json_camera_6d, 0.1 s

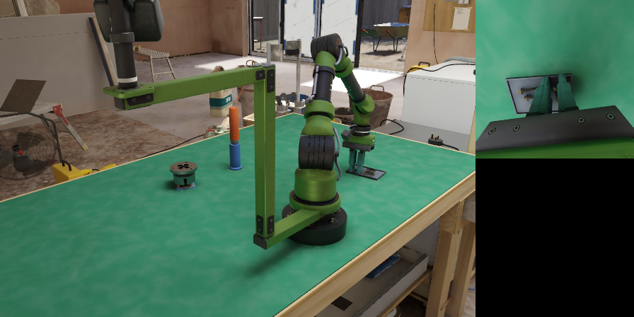R 405 35 1462, -3 96 28, -82 -19 53, 16. Camera 596, -3 -93 -37
{"arm": {"position": [0.405, 0.035, 1.462], "rotation": [-0.564, 0.216, -0.797, -0.825, -0.186, 0.534], "gripper": 0.016}}

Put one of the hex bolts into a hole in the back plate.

{"arm": {"position": [0.405, 0.035, 1.462], "rotation": [-0.566, 0.215, -0.796, -0.824, -0.186, 0.536], "gripper": 0.000}}
